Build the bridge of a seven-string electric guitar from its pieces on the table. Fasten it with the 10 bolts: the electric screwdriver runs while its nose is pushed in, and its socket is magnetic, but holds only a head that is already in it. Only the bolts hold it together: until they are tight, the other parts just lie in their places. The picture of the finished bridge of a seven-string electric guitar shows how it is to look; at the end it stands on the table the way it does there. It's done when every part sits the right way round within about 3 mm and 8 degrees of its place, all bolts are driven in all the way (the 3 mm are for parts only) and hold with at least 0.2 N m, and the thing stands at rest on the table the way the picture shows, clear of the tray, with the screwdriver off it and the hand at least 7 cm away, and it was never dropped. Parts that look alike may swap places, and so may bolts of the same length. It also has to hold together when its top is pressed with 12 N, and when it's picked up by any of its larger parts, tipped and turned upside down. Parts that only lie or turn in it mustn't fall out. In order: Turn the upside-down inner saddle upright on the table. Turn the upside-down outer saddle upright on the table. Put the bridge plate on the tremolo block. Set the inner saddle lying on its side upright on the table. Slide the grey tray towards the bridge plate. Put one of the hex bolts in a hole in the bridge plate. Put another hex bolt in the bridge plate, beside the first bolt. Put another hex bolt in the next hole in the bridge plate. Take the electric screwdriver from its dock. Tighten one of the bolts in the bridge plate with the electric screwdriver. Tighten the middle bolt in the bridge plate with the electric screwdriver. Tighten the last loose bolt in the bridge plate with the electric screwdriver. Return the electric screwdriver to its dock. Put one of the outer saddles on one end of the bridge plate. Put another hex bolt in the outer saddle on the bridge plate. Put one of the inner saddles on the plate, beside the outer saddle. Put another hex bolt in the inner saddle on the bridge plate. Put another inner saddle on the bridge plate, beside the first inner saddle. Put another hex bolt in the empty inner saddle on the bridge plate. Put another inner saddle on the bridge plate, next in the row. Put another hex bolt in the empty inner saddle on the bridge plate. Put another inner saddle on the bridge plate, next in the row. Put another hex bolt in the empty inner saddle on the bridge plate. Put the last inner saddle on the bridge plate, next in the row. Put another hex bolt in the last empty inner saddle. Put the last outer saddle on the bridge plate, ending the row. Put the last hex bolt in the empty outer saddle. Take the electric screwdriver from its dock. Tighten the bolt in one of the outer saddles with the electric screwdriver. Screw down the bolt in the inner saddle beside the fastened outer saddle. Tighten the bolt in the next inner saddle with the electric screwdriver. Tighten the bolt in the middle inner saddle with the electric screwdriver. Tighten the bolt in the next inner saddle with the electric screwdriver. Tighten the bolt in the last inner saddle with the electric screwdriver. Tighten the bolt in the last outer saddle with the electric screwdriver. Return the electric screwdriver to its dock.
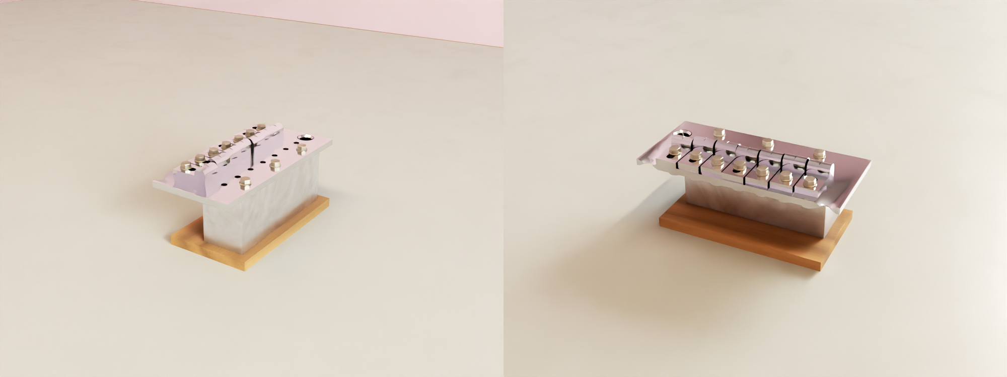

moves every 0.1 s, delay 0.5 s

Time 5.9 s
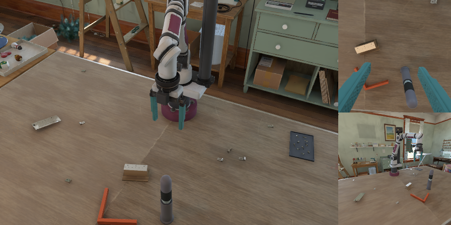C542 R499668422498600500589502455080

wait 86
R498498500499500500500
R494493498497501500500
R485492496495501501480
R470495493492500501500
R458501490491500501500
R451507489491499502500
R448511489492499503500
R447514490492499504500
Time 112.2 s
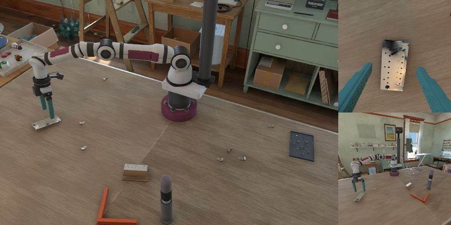C542 R365730503492599488565496424076

hold
hold
hold
hold
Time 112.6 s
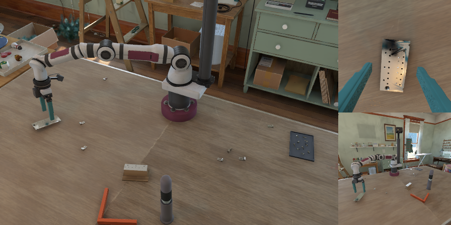C542 R364731502491599488565497424076

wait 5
R500501500
R500505500499500499500
R499509499
R498513499499500500500
R498516499499500500500
R498515499
R499512499500500500488
R499508499
R499505499
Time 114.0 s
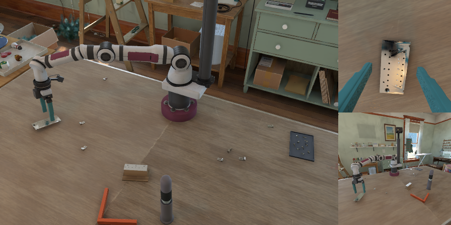C542 R364733502492599487565496424076

R499502499
hold
hold
R500500500500500500460
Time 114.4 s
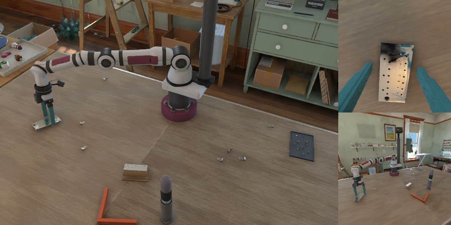C542 R364739502492599486565495424076

R500500500500500500460
R500500500500500500490
R500500500500500500490
R500500500500500500490
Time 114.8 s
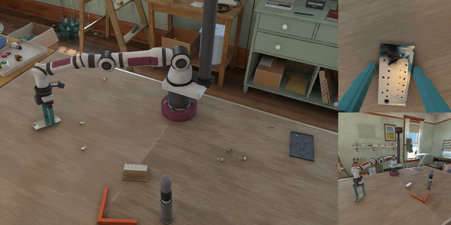C542 R364740502492599486565495424064

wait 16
R500496500
R500489499
R506481494500500498500
R515475489501502495500
R525474482502504492500
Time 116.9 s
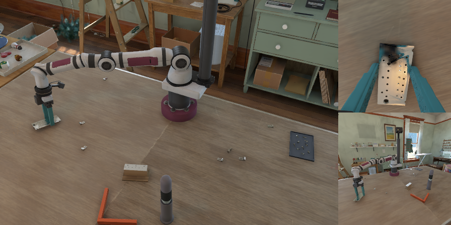C542 R364740502492599486565495424053

R534477475503507491500
R539482471504509491500
R543486471504510493500
R545488471504511494500
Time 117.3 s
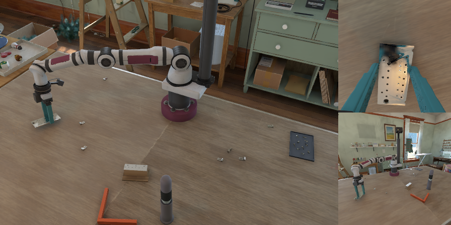C542 R365735500494599487564494424053

R545489472505511495500
R546490473505511496500
R547491475504511498500
R548491476504511499500
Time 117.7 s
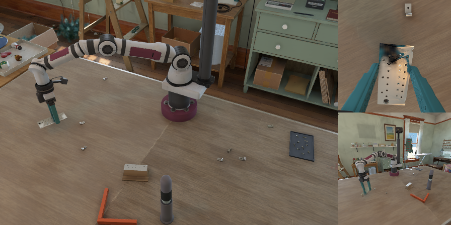C542 R380726489504600492554491417053

R549492477504511499500
R549494479503511500500
R549497481502511501500
R549499482502510502500
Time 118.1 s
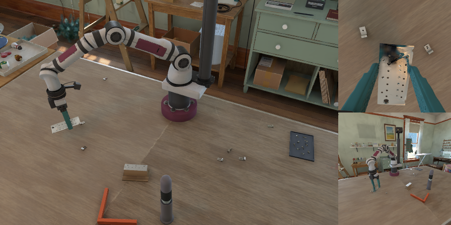C542 R396722478507600497541494409053

R548499481501510502500
R548499481500510502500
R549499483500510502500
R551500485499510502500
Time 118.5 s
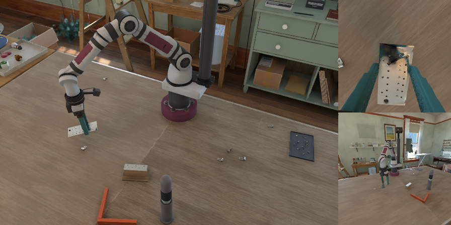C542 R417719467506600501526500403053

R552501486498509502500
R551503488498508501500
R549506491498507501500
R542509494499506500500
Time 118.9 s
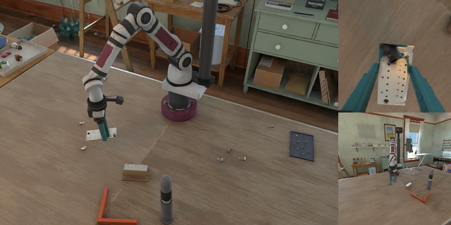C542 R438719459502600503511502401053

R532511495
R522511497501501498500
R512510499502500498500
R506507500
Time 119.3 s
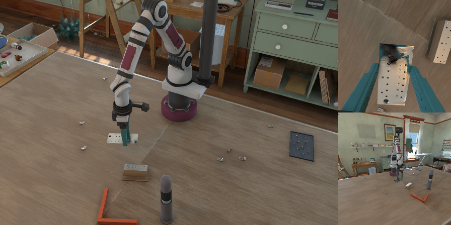C542 R462720452497600501496500400053

R502503500500500499500
hold
hold
hold
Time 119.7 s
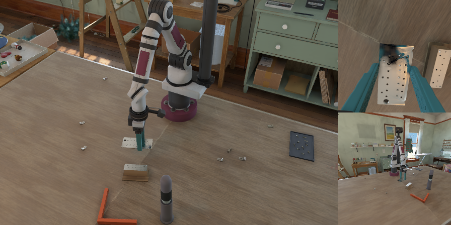C542 R474724450497600501492501400053

hold
hold
hold
hold
